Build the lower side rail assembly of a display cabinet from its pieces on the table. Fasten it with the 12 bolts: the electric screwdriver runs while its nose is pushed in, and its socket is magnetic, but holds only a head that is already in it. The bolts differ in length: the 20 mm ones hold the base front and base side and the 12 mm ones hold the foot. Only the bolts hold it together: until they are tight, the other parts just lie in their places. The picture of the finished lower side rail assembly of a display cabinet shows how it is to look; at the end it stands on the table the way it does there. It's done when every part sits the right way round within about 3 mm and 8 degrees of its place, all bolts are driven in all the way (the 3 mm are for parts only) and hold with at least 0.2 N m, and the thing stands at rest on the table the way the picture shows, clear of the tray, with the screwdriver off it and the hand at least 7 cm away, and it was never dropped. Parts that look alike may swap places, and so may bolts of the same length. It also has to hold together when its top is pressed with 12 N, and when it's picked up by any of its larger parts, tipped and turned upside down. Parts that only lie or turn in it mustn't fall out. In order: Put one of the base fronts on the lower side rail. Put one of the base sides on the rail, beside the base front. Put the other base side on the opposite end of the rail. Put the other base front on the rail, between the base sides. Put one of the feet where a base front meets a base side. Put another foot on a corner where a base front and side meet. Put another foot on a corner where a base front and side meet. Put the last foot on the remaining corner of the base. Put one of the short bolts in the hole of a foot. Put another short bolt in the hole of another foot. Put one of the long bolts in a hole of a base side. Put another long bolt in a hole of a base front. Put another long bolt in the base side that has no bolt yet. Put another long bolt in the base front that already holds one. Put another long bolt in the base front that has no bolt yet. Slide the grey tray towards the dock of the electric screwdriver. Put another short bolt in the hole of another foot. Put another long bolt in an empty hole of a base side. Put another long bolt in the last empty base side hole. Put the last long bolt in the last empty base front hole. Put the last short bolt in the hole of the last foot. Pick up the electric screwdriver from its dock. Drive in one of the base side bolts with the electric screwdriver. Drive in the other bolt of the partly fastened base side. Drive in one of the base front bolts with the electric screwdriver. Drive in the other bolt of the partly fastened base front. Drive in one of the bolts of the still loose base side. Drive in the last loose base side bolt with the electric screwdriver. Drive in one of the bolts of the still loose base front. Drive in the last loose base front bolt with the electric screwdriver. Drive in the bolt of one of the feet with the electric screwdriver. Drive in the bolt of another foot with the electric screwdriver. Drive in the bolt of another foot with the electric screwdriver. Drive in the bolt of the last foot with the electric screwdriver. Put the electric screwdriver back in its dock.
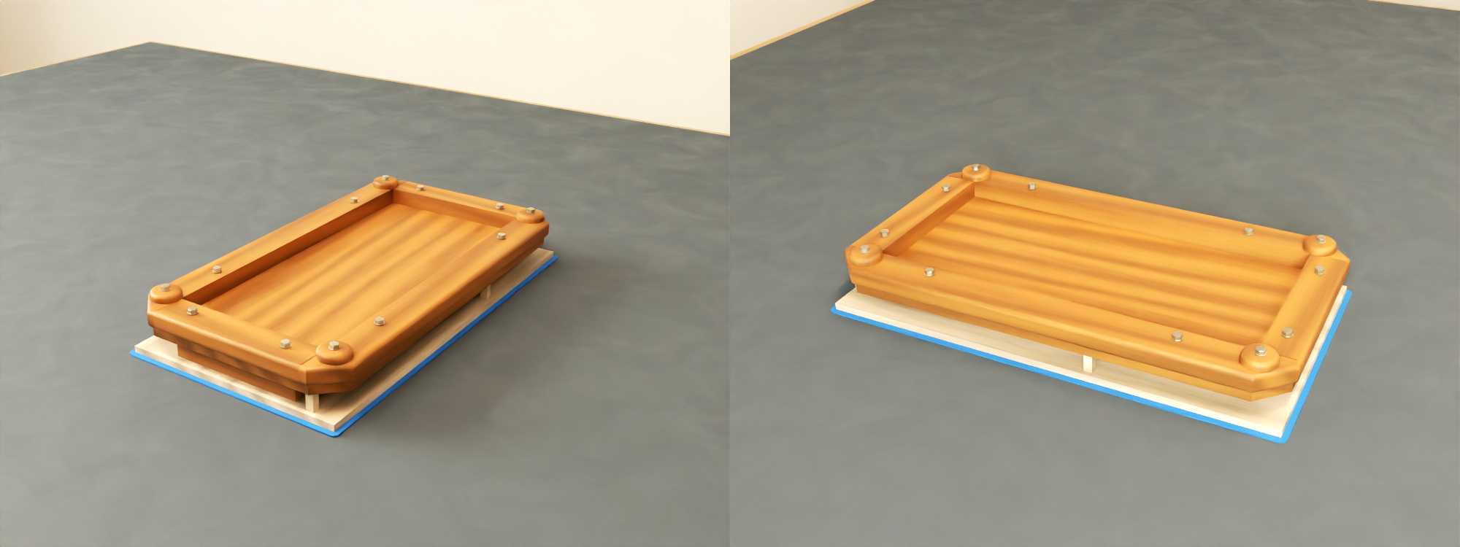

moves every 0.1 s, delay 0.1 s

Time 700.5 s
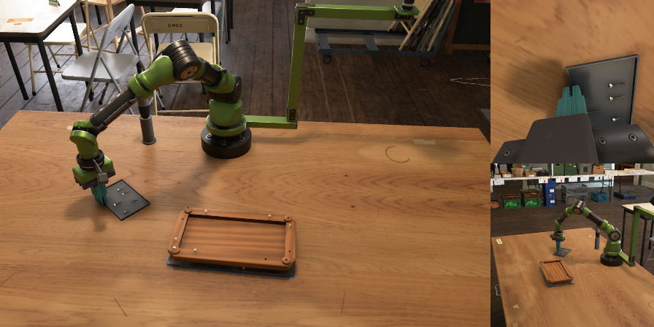C537 R401705474499600499571501571003e464604489

R505500505
R503500504
R502500503
hold
